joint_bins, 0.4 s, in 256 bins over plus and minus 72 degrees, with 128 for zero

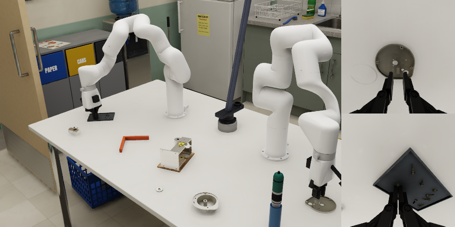R joints -13 24 -30 124 27 44 25, 406 -628 30, 0 15 -99, -100 -3 0, 2. L joints -7 -1 -50 149 -1 31 26, 259 642 61, 0 0 -100, 99 -12 0, 20. Camera 1446 1161 953, -61 -67 -42, -73 69 -5

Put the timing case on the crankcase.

128 128 128 128 128 128 128 0 127 138 131 129 145 121 115 57
